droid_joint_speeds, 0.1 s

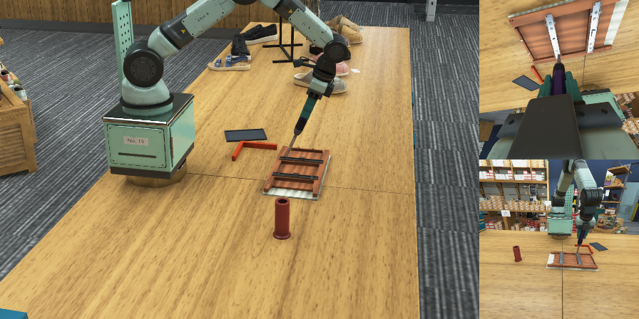R joints -19 48 -3 84 9 68 13, 461 137 199, -35 1 -94, -2 -100 0, 27. Camera 688 -1697 901, -21 88 -43, 97 23 -1

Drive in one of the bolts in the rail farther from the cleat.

[0.12, -0.54, -0.07, 0.91, -0.09, -0.72, -0.21, 0.99]
